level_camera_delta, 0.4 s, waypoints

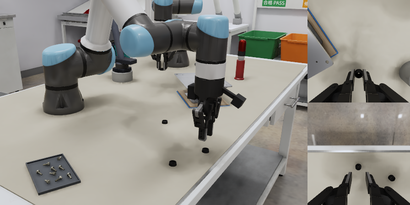R 142 366 789, -1 100 0, -56 -1 -83, 32. L 38 326 1379, -1 100 1, -94 -1 35, 18. Camera 433, 0 34 94, 100 0 0

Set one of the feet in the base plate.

R500500500500500500500 L564477458500500499491
